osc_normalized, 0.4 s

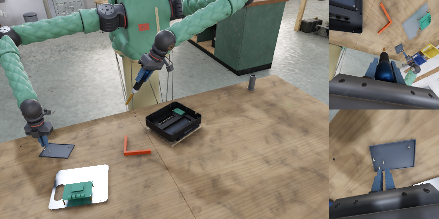R 586 -732 68, 0 0 -100, 41 91 0, 8. L 678 -246 355, -23 -48 -85, 38 -85 37, 34. Camera 1693 -548 913, -76 31 -57, 39 92 -2

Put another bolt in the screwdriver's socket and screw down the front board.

[0.004, -0.002, -0.210, -0.001, -0.003, 0.060, 0.84, 0.000, 0.000, 0.000, 0.000, 0.000, 0.000, 1.00]
